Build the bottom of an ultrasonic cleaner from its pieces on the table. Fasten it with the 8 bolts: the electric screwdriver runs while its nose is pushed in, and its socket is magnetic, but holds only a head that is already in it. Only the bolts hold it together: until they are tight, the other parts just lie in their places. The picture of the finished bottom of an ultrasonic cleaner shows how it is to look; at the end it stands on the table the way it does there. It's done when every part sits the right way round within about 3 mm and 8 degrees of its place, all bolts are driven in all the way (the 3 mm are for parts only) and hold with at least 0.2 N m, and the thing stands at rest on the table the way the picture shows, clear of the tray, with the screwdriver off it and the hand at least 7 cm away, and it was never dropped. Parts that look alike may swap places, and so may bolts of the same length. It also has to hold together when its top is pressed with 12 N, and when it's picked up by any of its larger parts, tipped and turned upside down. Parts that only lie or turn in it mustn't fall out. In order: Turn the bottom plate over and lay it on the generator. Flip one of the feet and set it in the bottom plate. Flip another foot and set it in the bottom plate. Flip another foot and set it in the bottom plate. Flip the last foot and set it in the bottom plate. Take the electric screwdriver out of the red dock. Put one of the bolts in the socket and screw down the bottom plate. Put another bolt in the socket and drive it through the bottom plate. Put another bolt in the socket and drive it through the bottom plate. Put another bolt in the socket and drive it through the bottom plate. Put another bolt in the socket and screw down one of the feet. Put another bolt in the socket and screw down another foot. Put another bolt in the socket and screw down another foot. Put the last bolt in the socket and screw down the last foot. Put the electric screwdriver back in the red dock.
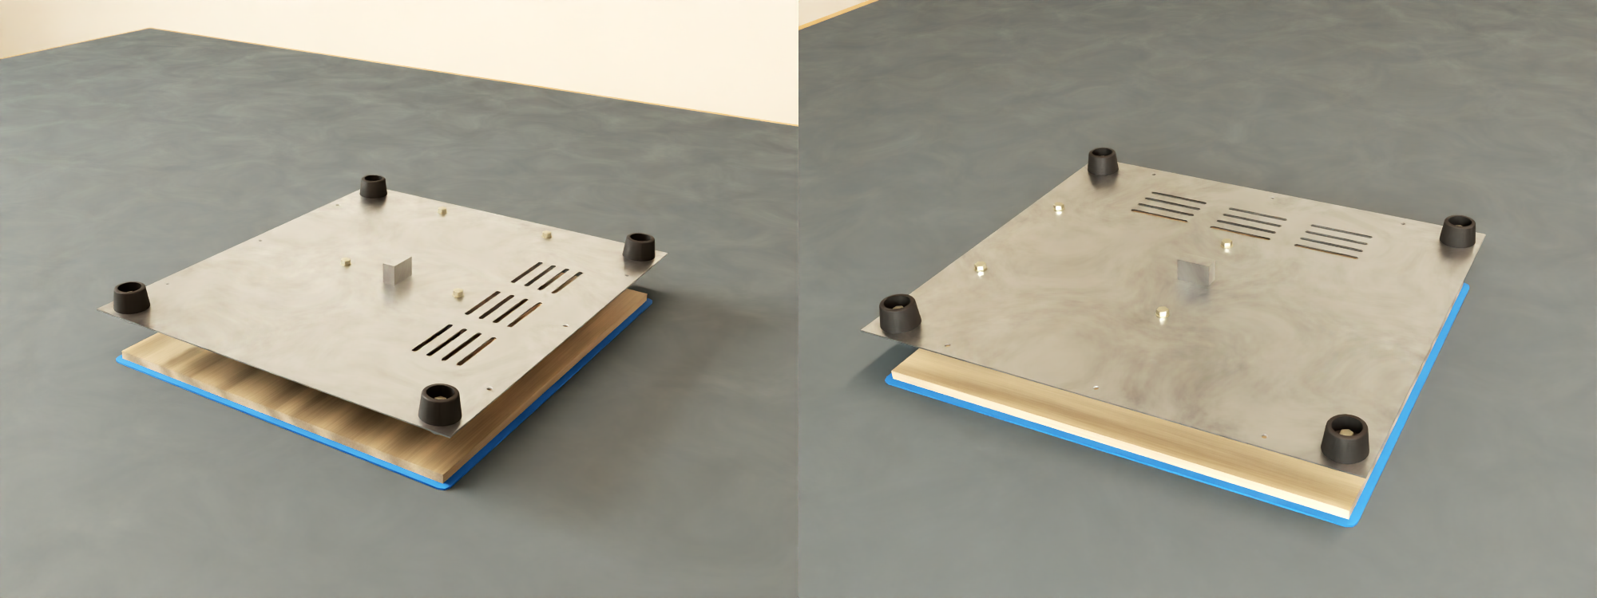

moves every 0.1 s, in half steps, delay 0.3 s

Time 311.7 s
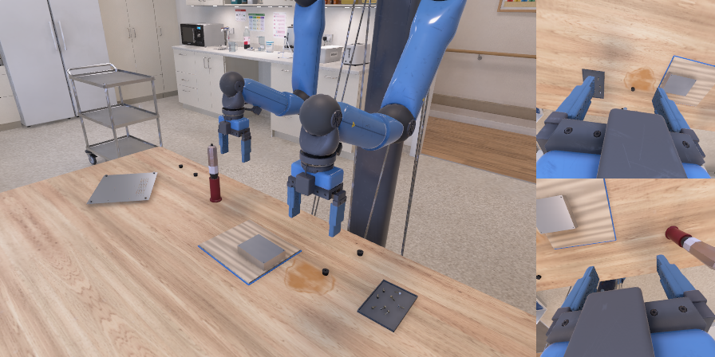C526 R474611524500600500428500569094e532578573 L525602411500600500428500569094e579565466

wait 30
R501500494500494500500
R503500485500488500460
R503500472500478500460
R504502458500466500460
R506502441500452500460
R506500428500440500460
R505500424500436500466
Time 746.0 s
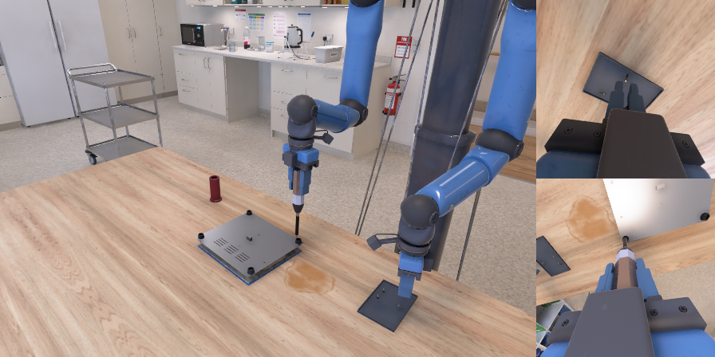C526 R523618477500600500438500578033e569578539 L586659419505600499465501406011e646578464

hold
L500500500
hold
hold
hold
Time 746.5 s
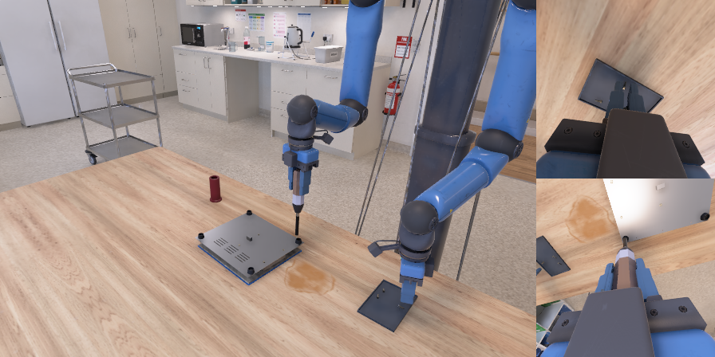C526 R523618477500600500438500578033e569578539 L586662418505600499465501406011e645578463

hold
R500496500501500502500
hold
hold
hold
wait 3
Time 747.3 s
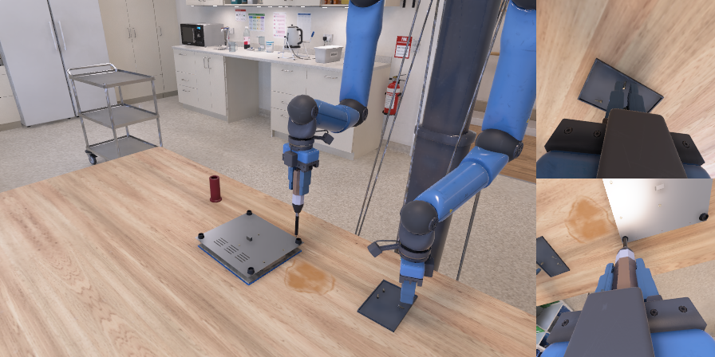C526 R523618477500600500438499578033e569578539 L586662418505600499465501406011e645578463

hold
hold
hold
hold
hold
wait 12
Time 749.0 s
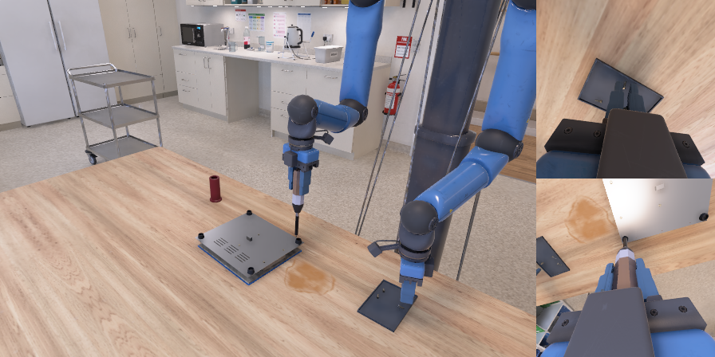C526 R523618477500600500438499578033e569578539 L586662418505600499465501406011e645578463

hold
hold
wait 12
R505500503 L494504502500506500500
R514502507 L484514505500516500500
R512504508 L483522504500518500500
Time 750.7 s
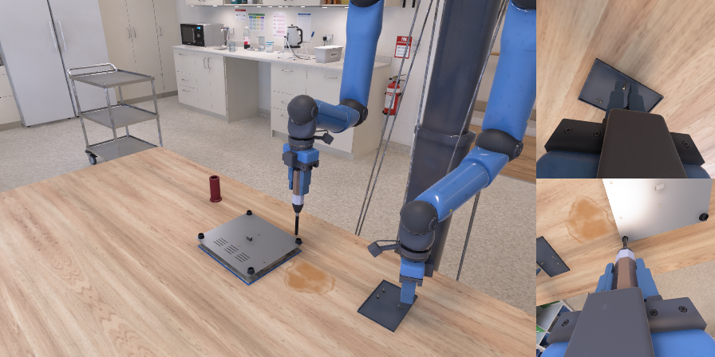C526 R523618477500600500438499578033e569578539 L586662418505600499465501406011e645578463

R505506506 L488526505500512500500
R503508503 L495522504500506500500
R501508502 L497516500
R500506500 L499512498
R500504500 L500508500
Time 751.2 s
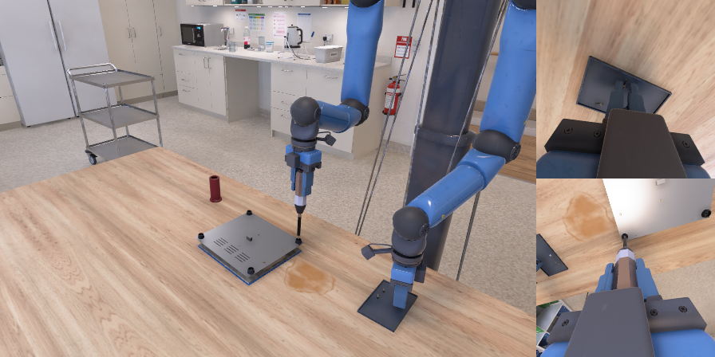C526 R524619478499600500438499578033e571578541 L583667420505600498455501411011e642578461

R500504500 L501506502
R500504500
hold
hold
L500500500500500500496
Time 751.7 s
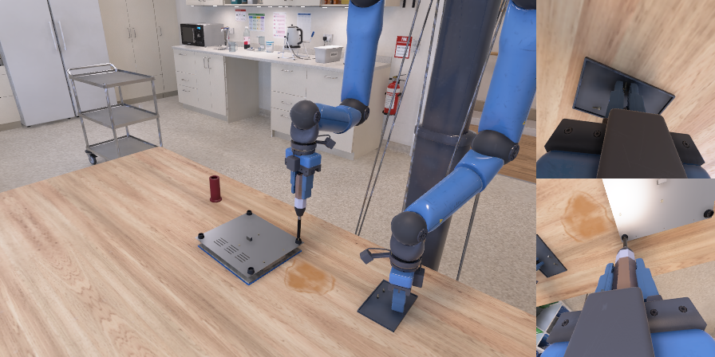C526 R524621478500600500438499578033e571578542 L583670419505600498454501411011e641578460

hold
hold
hold
hold
hold
hold
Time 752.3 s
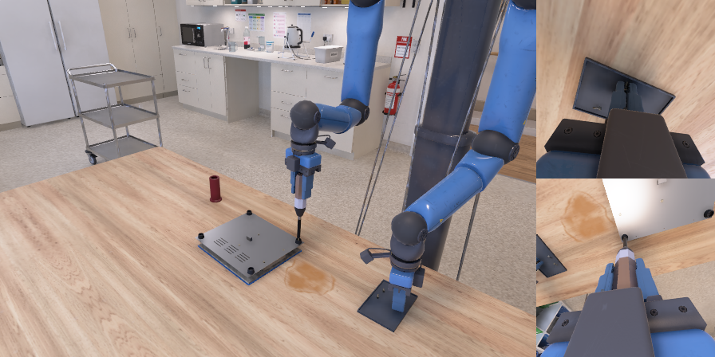C526 R524621478500600500438499578033e571578542 L583670420505600498454501411006e641578460

L498498501
L495496504
L487496506
L481496508
L480500511
L482502510
L489502506
L498502501500500500504
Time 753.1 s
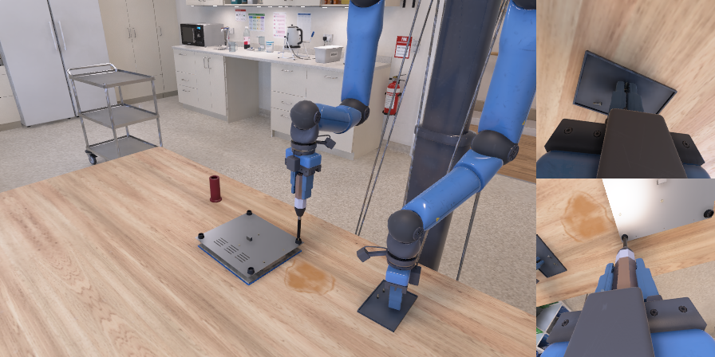C526 R524621478499600500438499578033e571578542 L581669421505600498454501411006e640578460

hold
hold
hold
L502498499
L507498496
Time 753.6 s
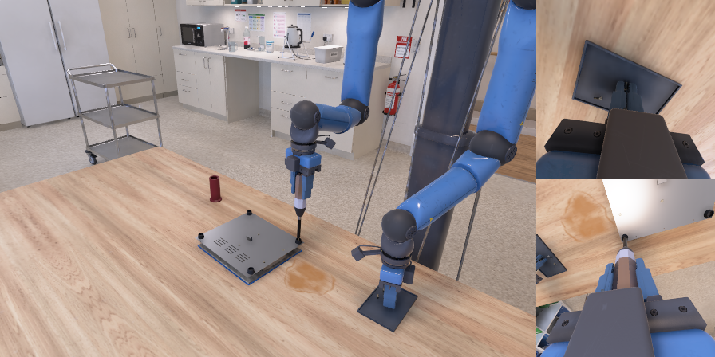C526 R524621478500600500438499578033e571578542 L578670422505600498454501411006e639578459

L512498493
L515498490
L514498491
L509502495
L503506500
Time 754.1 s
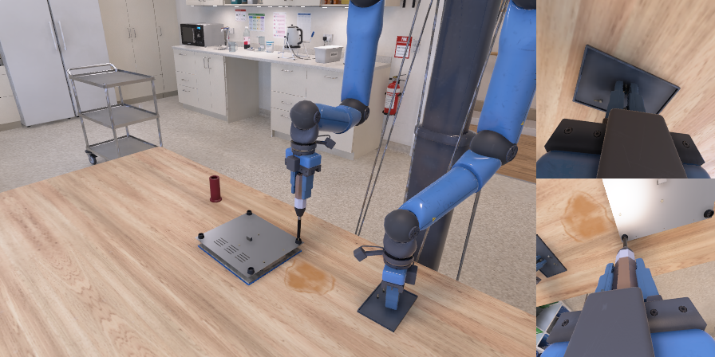C526 R524621478500600500438499578033e571578542 L580670421505600498454501411010e640578459

hold
hold
L500502500
R500502500
hold
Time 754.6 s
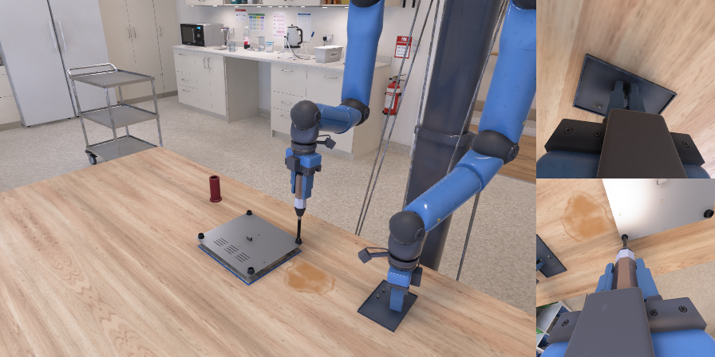C526 R524621478499600500438499578033e571578542 L582670420505600498454500411010e641578460

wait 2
R500498500
R499496498
R499496498
hold
R500496497
hold
R502498499
R500500500
R500500500
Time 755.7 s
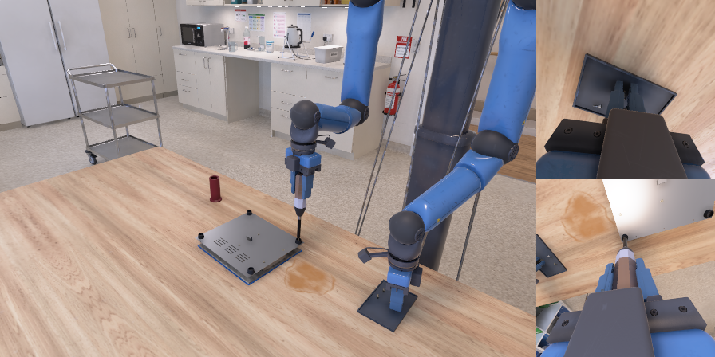C526 R524621478500600500438499578033e571578542 L582670420505600498454501411010e641578460

R501500502
hold
hold
hold
hold
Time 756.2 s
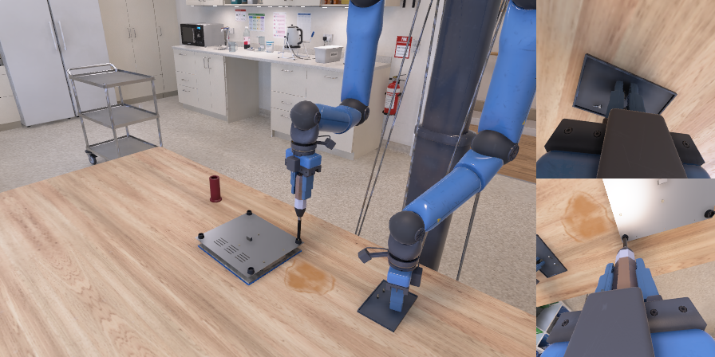C526 R525622478500600500438499578033e571578542 L582670420505600498454501411010e641578460

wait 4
R500494500
R499492498
hold
hold
R498498501
R500498500
R502500499
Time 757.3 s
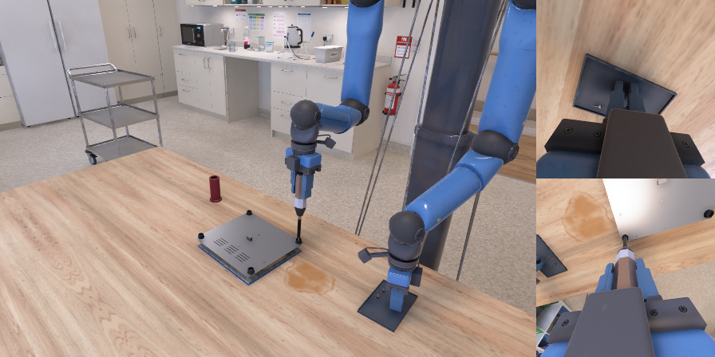C526 R524621478500600500438499578033e571578541 L582670420505600498454501411010e641578460

R503502500
R500504500
hold
R500504500
hold
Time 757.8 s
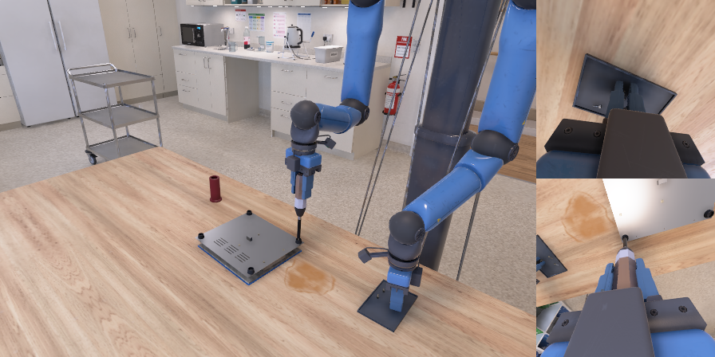C526 R525621478499600500438499578033e571578542 L582670420505600498454500411010e641578460

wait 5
R500500500
R500496500
R500496503
R498496504
R498496501
hold
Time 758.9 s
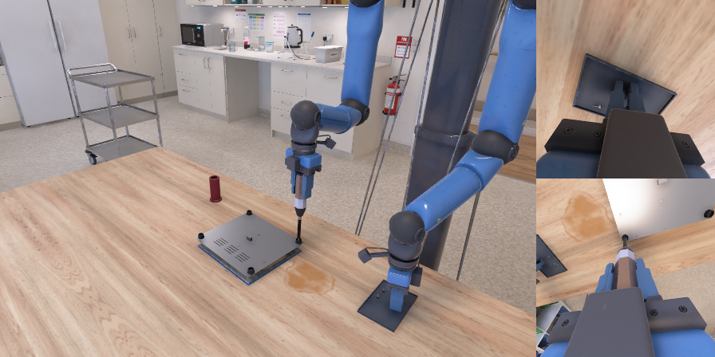C526 R525621478499600500438499578033e571578542 L582670420505600498454501411010e641578460

R499500498
R499502498
hold
R500504500
hold
hold
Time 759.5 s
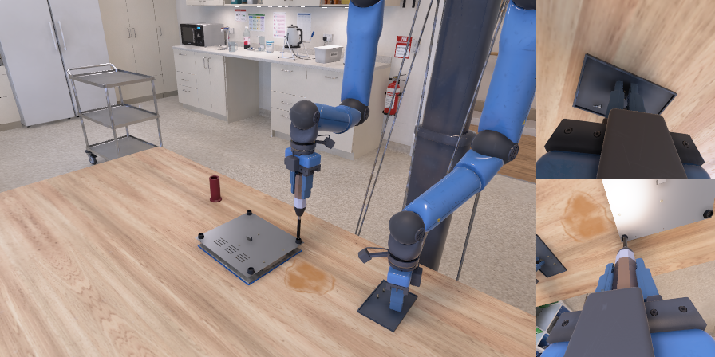C526 R524621478500600501438499578033e571578541 L582670420505600498454500411010e641578460

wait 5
R500500500
R500498500
R499496498
hold
hold
R502498499
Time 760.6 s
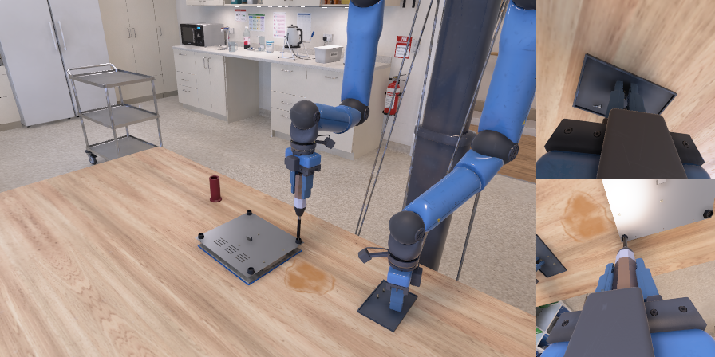C526 R524621478500600501438499578033e571578542 L582670420505600498454500411010e641578460

hold
R500500500
hold
R499502498
hold
R500502500
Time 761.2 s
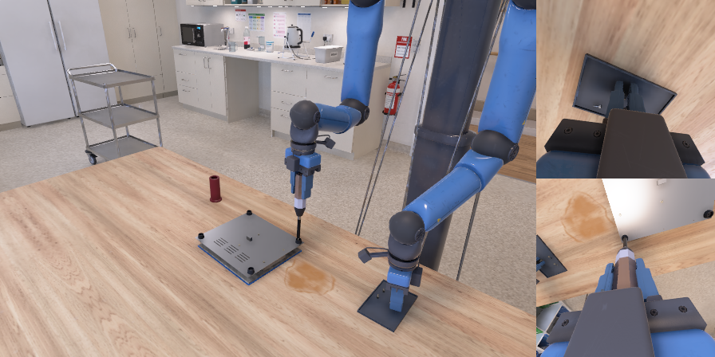C526 R524621478500600500438499578033e571578541 L582670420505600498454501411010e641578460

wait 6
R500500500
R500496500
R501496502
R503496503
hold
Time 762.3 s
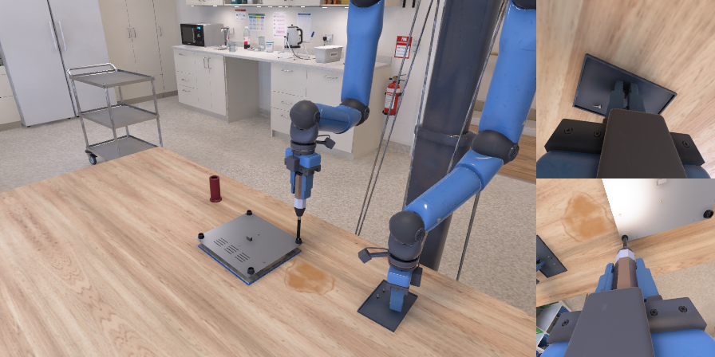C526 R524621478499600500438499578033e571578542 L582670420505600498454501411010e641578460

R502498499
R502500499
R500502500
R500502500
R500504500
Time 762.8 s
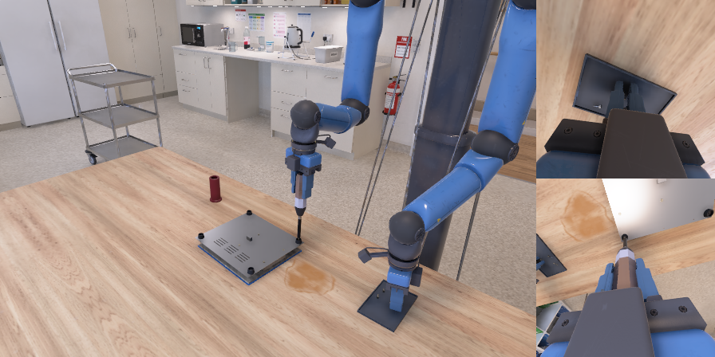C526 R525621478500600500438499578033e571578542 L582670420505600498454501411010e641578460

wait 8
R500500500
R500496500
R502496499
R499496496
R499498496
R500498497
R502498499
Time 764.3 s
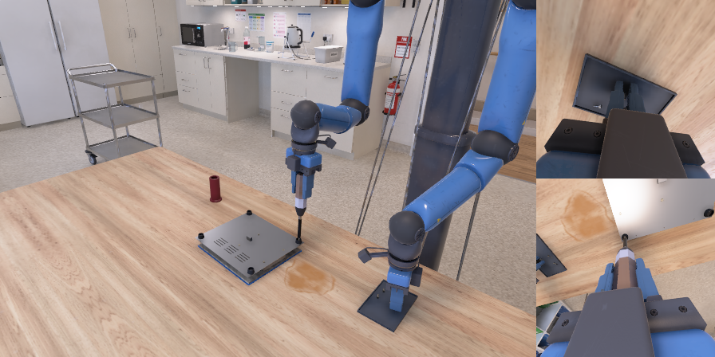C526 R525621478500600500438499578033e571578542 L582670420505600498454501411010e641578460

R502500499
R500500500499500498500
R500502500
hold
hold
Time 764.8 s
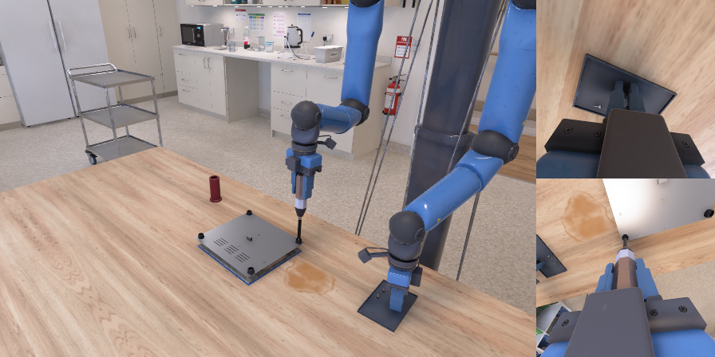C526 R525622478499600501438499578033e571578542 L582670420505600498454501411010e641578460

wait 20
L500502500500500500490
R499498498
hold
hold
hold
hold
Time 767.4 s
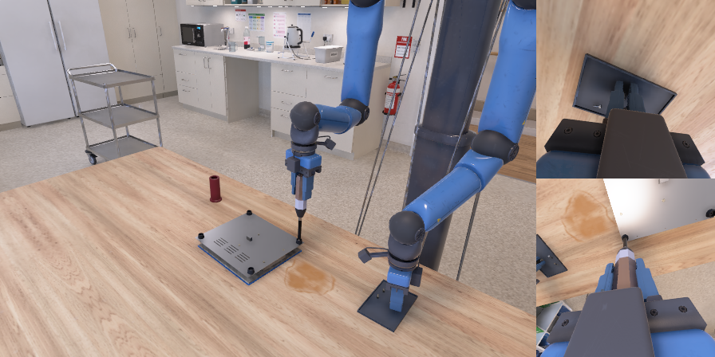C526 R525622478500600500438500578033e571578542 L582670420505600498454501411010e641578460

hold
R500498500
R500502500 L501500502
R500506500
R500508500
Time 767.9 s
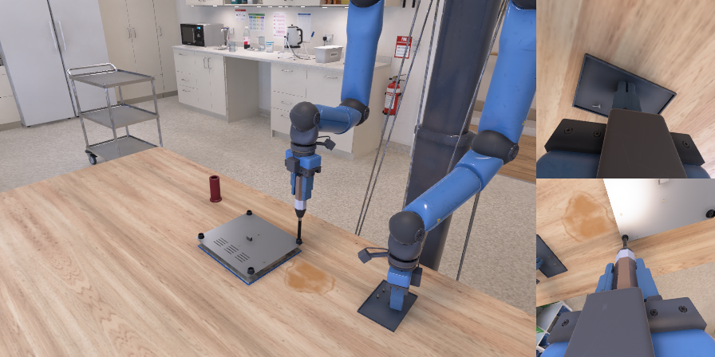C526 R525622478500600500438500578033e571578541 L582670420505600498454500411002e641578460

R501508502
R500510503
R501510502
L498500501
R503506500 L500498500
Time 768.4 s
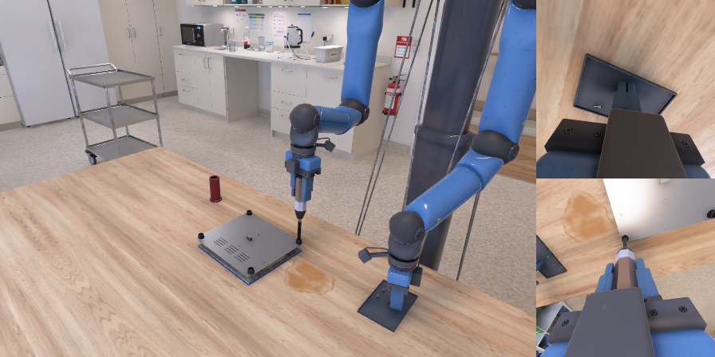C526 R525624478500600500438500578033e571578542 L582670420505600498454500411002e641578460

L502496499
R501506502 L500488500
R501508504 L500480500
L500474500
R500506503 L498470501
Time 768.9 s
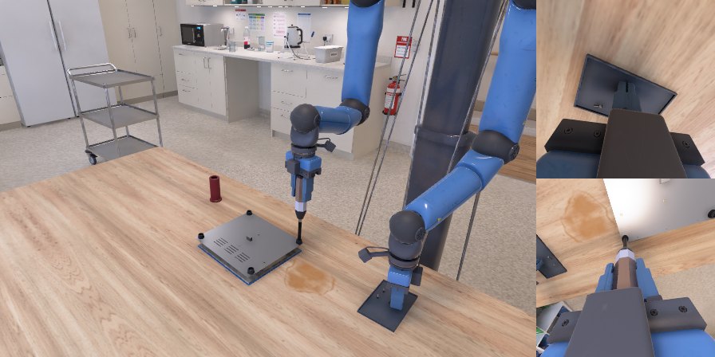C526 R525624478500600500438500578033e571578542 L582669420505600498454501411002e641578460

R498506501 L498468501
L499468498
R499508498 L500472497
L500478500
R500506497 L500484500
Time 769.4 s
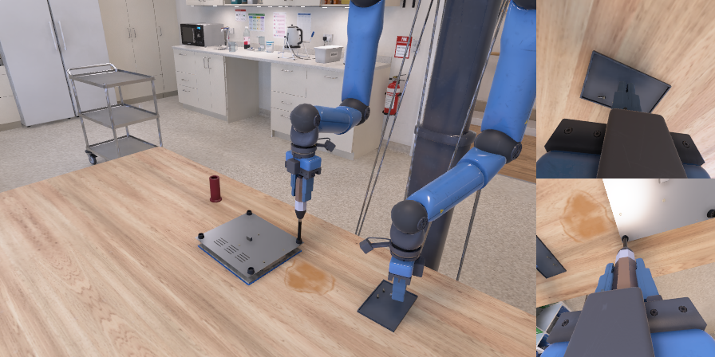C526 R525624478500600500438500578033e571578542 L582662421505600498454500411002e644578462

L499488498
R500508500 L497494500
R504508502
hold
hold
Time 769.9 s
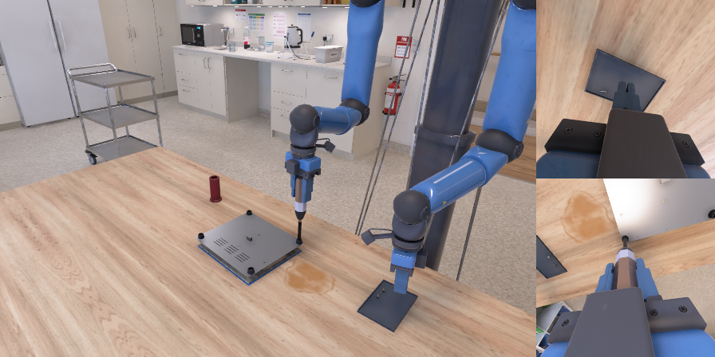C526 R525624478500600500438500578033e571578542 L582657420505600498454500411002e645578463

R498508501
hold
hold
hold
hold
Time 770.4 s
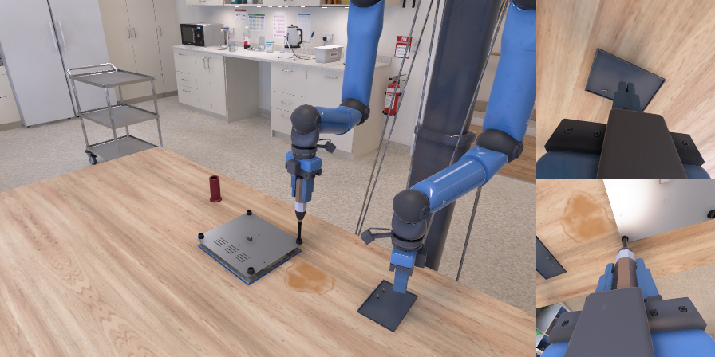C526 R525624478499600500437500578033e571578542 L582656420505600498454501411002e645578463

R501508502
hold
R500512503
hold
hold
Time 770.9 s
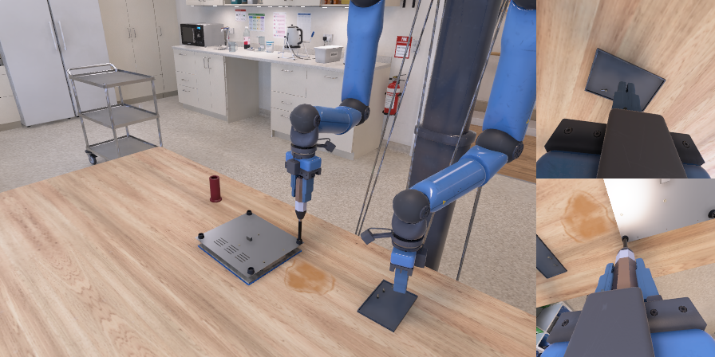C526 R525624478500600499437501578033e571578542 L582656420505600498454500411002e645578463

hold
R501508502
hold
hold
hold
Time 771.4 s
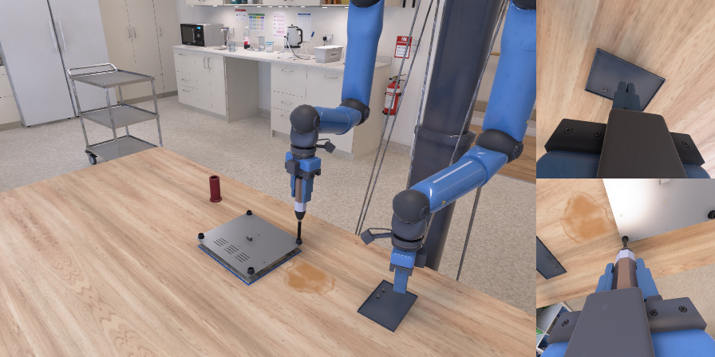C526 R524624478500600500438500578033e571578542 L582656420505600498454501411002e645578463

hold
R501510502
hold
hold
hold
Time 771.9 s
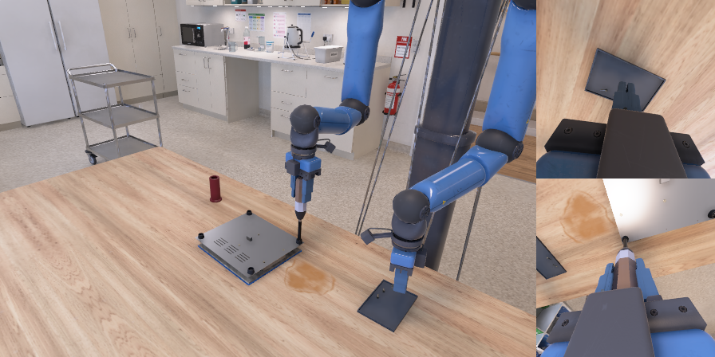C526 R525624478500600500438500578033e571578542 L582656420505600498454501411002e645578463

R498510501
hold
hold
R503506503503500500490
R503506503501500502490
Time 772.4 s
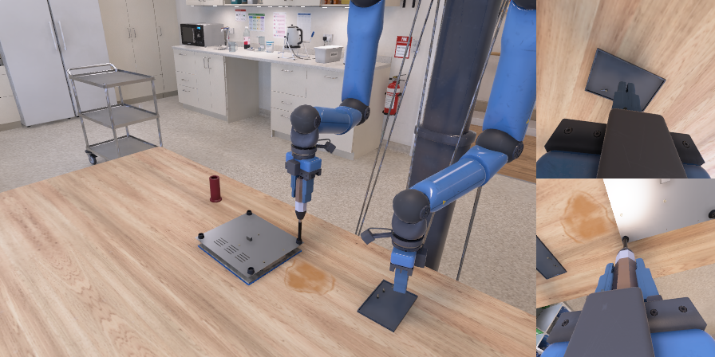C526 R525625478500600499438500578032e571578542 L582656420505600498454500411002e645578463

R503512503502500499490
R500512503502500499500
hold
R501510502
hold
